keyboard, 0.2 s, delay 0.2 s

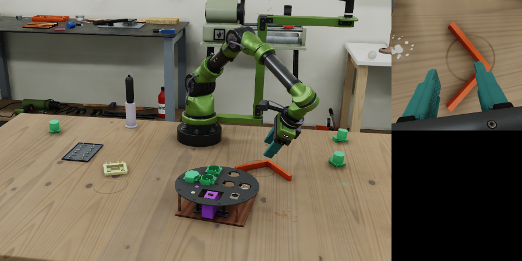R 230 592 1395, -35 84 42, 13 -39 91, 47. Camera 1466, 0 36 93, 100 -1 0

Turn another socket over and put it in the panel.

> d35 f4 w15 i1 q1 l11
